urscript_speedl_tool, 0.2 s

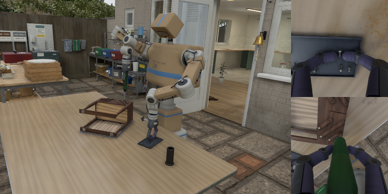R -136 355 1586, -3 100 3, 17 -2 99, 22, tips 0 -18 145, 0 21 145. L 66 653 1288, 0 100 0, 51 0 86, 9, tips 0 14 129, 0 -12 130. Base. Camera 654, 1 28 96, 100 -4 0

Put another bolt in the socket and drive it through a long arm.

speedl(in_tool([0.000, 0.002, 0.003, 0.00, 0.00, 0.00]), a=5) # right
rq_move(240) # right
set_thumb([0.000, 0.000, 0.000]) # right
set_index([0.000, 0.000, 0.000]) # right
speedl(in_tool([0.000, 0.000, 0.000, 0.00, 0.00, 0.00]), a=5) # left
rq_move(231) # left
set_thumb([0.000, 0.000, 0.000]) # left
set_index([0.000, -0.005, 0.004]) # left
set_base([0.000, 0.000, 0.00])
